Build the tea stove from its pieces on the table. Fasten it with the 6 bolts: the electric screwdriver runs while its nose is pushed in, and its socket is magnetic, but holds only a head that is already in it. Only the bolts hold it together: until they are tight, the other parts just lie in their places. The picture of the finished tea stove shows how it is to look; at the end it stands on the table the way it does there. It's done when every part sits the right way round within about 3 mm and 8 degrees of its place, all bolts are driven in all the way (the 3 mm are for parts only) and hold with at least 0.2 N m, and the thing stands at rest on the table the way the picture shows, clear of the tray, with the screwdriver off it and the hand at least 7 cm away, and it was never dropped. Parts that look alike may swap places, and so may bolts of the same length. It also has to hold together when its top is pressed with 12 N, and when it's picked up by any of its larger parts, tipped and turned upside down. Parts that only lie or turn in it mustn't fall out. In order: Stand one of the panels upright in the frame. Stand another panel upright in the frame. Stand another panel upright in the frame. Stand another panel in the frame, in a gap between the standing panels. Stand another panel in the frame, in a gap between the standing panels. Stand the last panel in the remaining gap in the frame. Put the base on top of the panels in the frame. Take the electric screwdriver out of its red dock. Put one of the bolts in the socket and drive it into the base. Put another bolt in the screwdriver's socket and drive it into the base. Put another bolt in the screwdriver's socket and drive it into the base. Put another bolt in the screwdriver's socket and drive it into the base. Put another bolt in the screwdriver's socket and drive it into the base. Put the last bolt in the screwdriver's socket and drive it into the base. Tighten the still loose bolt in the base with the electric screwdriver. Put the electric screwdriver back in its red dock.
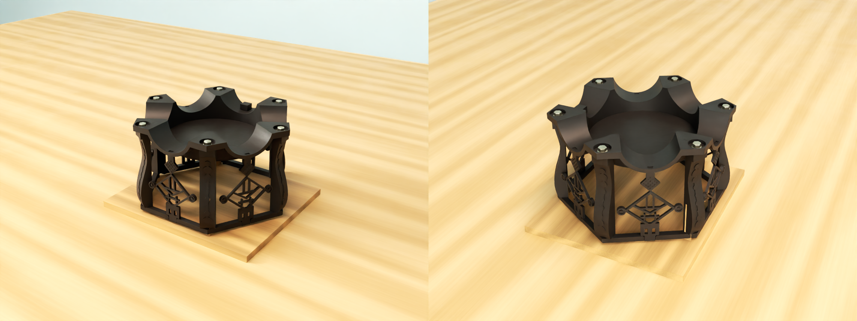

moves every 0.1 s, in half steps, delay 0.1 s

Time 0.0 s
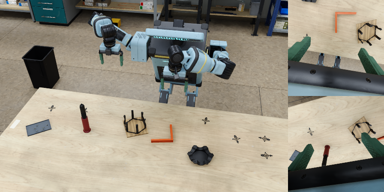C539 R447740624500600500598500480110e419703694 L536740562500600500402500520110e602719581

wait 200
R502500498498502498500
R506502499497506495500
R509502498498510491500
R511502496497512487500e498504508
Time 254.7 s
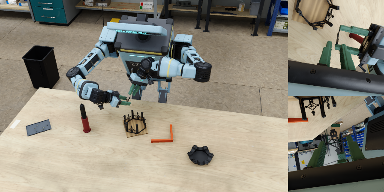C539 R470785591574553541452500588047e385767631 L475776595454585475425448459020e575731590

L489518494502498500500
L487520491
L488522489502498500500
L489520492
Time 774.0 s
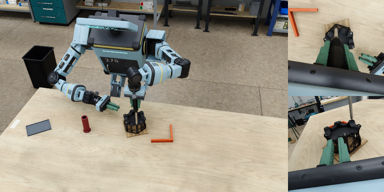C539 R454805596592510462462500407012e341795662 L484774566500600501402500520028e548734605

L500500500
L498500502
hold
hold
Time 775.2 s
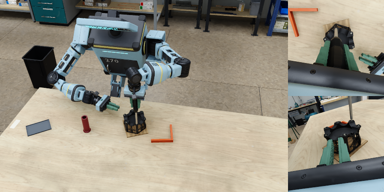C539 R454805596592510462462500407012e340794662 L483774566500600501402500520028e548733605

hold
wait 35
L500500500
L498500498
L498502498
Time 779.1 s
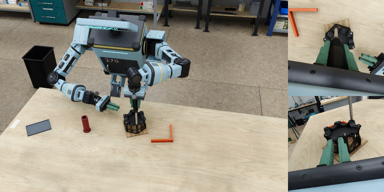C539 R454805596592510462462500407012e340794662 L483774566500600501402500520028e548733605

L500504500
L500504500
L498502500
hold
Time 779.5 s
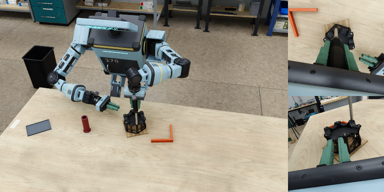C539 R454805596592510462462500407012e340794662 L483775566500600501402500520028e548734605

hold
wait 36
L500504500
L500506500
hold
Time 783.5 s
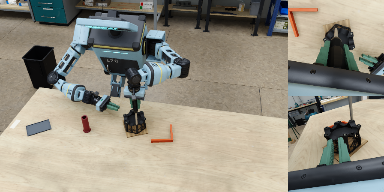C539 R454805596592510462462500407012e340794662 L483775566500600501402500520028e548734604

L498506500
hold
L498506500
L500508500
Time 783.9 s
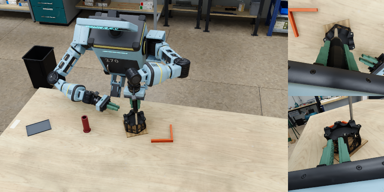C539 R454805597592510462462500407012e340794662 L483775566501600501402500520028e548734604

hold
hold
hold
hold
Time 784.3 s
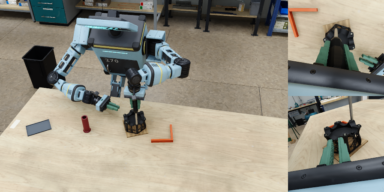C539 R454805597592510462462500407012e340794662 L483776566500600501402500520028e548734605

hold
hold
L498508500
hold
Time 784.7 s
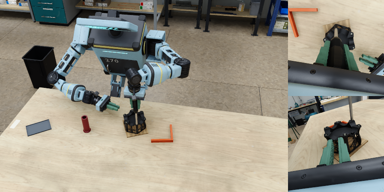C539 R454805597592510462462500407012e340794662 L483776566500600501402500520028e548734605

hold
hold
hold
hold
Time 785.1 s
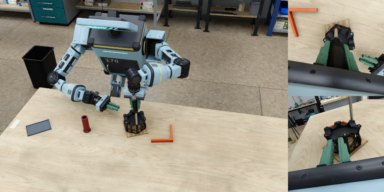C539 R454805597592510462462500407012e340794662 L483776566501600501402500520028e548734604

L500508500
hold
hold
hold
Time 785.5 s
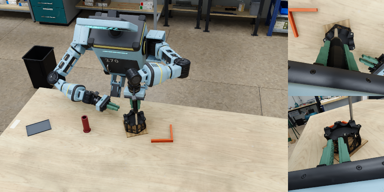C539 R454805597592510462462500407012e340794662 L483776566500600500402500520028e548734605

hold
hold
L498508500
hold
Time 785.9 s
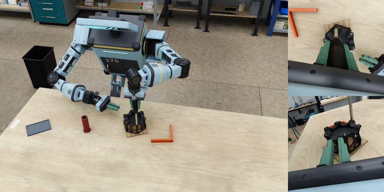C539 R454805597592510462462500407012e340794662 L483776566500600501402500520028e548734605

hold
hold
hold
hold
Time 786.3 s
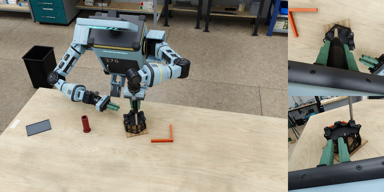C539 R454805597592510462462500407012e340794662 L483776566501600501402500520028e548734604

hold
hold
hold
hold
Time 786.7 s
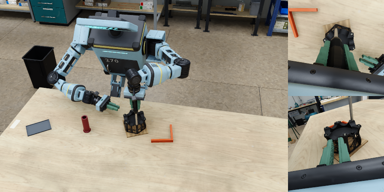C539 R454805597592510462462500407012e340794662 L483776566501600500402500519028e548734604

hold
L500506500500502502500
hold
hold
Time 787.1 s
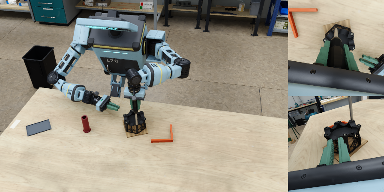C539 R454805597592510462462500407012e340794662 L483776566500600500402500520028e548734605

hold
L498508500
hold
hold
hold
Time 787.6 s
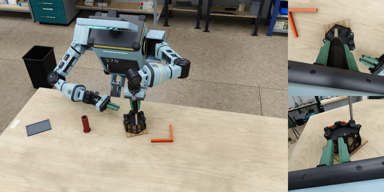C539 R454804597592510462462500407012e340794662 L483777566500600500402500520028e548735605

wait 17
L500504498
L500502498
L500498498
L500496500
L498494500
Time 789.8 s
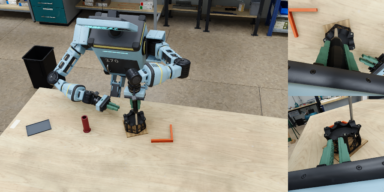C539 R454805596592510462462500407012e340794662 L483776566500600501402500520028e548734605

L498490500
L498484500
L498484500
L500492500
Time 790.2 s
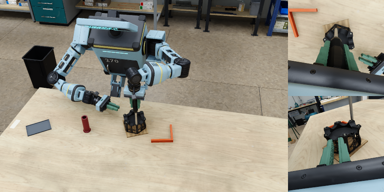C539 R454804596592510462462500407012e340794662 L483774566500600500402500520028e548734605

L500496498
hold
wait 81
L500496502
L500490502
